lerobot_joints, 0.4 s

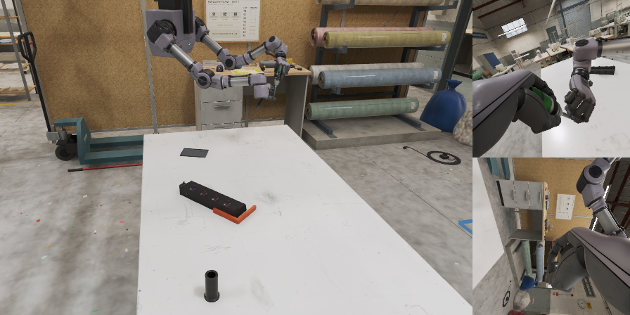R joints 44 -4 55 72 -88 -139, 649 1 272, 55 67 -50, -66 72 24, 0, tips 16 40 109, 21 51 110, 5 44 66, -12 41 59, -27 39 53. L joints 49 -6 74 46 -93 -30, 649 48 377, -10 -40 -91, -58 77 -27, 27, tips 14 -25 124, 22 -67 125, 5 -68 125, -12 -43 56, -28 -40 51. Torso joints 563. Base. Camera 1044 -1872 831, -28 85 -45, 95 32 2
{"right_j1.pos": 43.8, "right_j2.pos": -4.0, "right_j3.pos": 55.3, "right_j4.pos": 71.6, "right_j5.pos": -87.6, "right_j6.pos": -139.3, "right_grip.pos": 0, "right_thumb_x.pos": 15.7, "right_thumb_y.pos": 39.7, "right_thumb_z.pos": 108.6, "right_index_x.pos": 21.2, "right_index_y.pos": 50.6, "right_index_z.pos": 109.8, "right_middle_x.pos": 5.0, "right_middle_y.pos": 44.3, "right_middle_z.pos": 66.3, "right_ring_x.pos": -11.6, "right_ring_y.pos": 41.4, "right_ring_z.pos": 59.3, "right_little_x.pos": -27.4, "right_little_y.pos": 38.7, "right_little_z.pos": 53.4, "left_j1.pos": 48.6, "left_j2.pos": -6.2, "left_j3.pos": 74.1, "left_j4.pos": 45.5, "left_j5.pos": -93.2, "left_j6.pos": -29.9, "left_grip.pos": 28, "left_thumb_x.pos": 14.3, "left_thumb_y.pos": -25.1, "left_thumb_z.pos": 124.1, "left_index_x.pos": 22.3, "left_index_y.pos": -67.3, "left_index_z.pos": 125.2, "left_middle_x.pos": 5.0, "left_middle_y.pos": -67.6, "left_middle_z.pos": 125.4, "left_ring_x.pos": -11.8, "left_ring_y.pos": -42.7, "left_ring_z.pos": 55.9, "left_little_x.pos": -27.7, "left_little_y.pos": -40.1, "left_little_z.pos": 50.6, "t1.pos": 562.9, "forward.pos": 0.0, "left.pos": 0.0, "turn_left.pos": 0.0}

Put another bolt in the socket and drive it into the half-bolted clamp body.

{"right_j1.pos": 43.8, "right_j2.pos": -4.0, "right_j3.pos": 55.2, "right_j4.pos": 71.6, "right_j5.pos": -87.6, "right_j6.pos": -139.4, "right_grip.pos": 0, "right_thumb_x.pos": 17.5, "right_thumb_y.pos": 44.3, "right_thumb_z.pos": 106.3, "right_index_x.pos": 20.7, "right_index_y.pos": 46.5, "right_index_z.pos": 106.4, "right_middle_x.pos": 5.0, "right_middle_y.pos": 44.3, "right_middle_z.pos": 66.2, "right_ring_x.pos": -11.6, "right_ring_y.pos": 41.4, "right_ring_z.pos": 58.7, "right_little_x.pos": -27.2, "right_little_y.pos": 38.8, "right_little_z.pos": 53.4, "left_j1.pos": 52.9, "left_j2.pos": -4.0, "left_j3.pos": 65.9, "left_j4.pos": 54.4, "left_j5.pos": -96.4, "left_j6.pos": -47.2, "left_grip.pos": 13, "left_thumb_x.pos": 17.4, "left_thumb_y.pos": -54.0, "left_thumb_z.pos": 114.1, "left_index_x.pos": 22.3, "left_index_y.pos": -51.3, "left_index_z.pos": 120.4, "left_middle_x.pos": 4.0, "left_middle_y.pos": -52.5, "left_middle_z.pos": 118.5, "left_ring_x.pos": -11.5, "left_ring_y.pos": -41.9, "left_ring_z.pos": 56.3, "left_little_x.pos": -27.4, "left_little_y.pos": -39.6, "left_little_z.pos": 51.1, "t1.pos": 563.0, "forward.pos": 0.1, "left.pos": 0.0, "turn_left.pos": 0.0}
